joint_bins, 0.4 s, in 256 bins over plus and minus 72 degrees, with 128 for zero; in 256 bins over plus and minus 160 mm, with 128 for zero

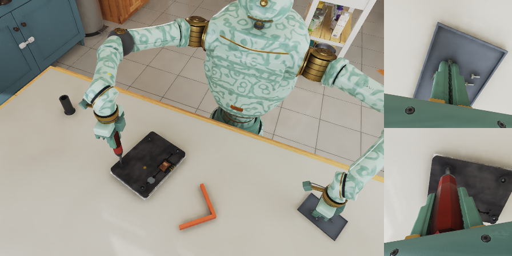R joints 115 41 -95 70 -122 116 70, 624 -312 951, 0 -1 -100, -98 -18 0, 30. L joints 116 64 -125 97 -109 77 -96, 504 402 776, 0 -1 -100, -96 27 0, 2. Torso joints 211. Base. Camera 1017 98 1671, -59 -21 -78, -39 92 4

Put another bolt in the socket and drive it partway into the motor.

128 128 128 129 128 128 128 46 129 128 128 128 128 129 128 10 128 128 128 128
